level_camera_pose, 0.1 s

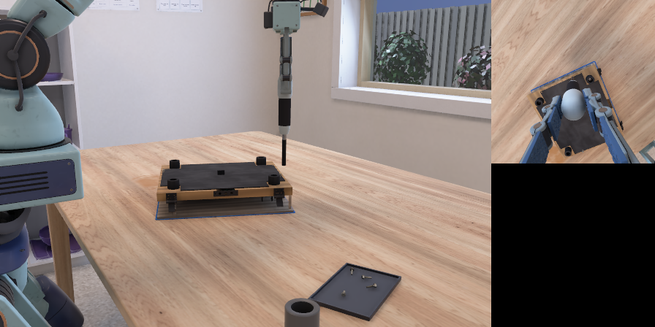R 94 86 1152, 0 100 -1, -4 -1 -100, 36. Base. Camera 375, 0 24 97, 100 1 0
R523521538500600499496499400036 B500500500

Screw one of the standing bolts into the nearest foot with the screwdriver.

R523522538500600499496499400026
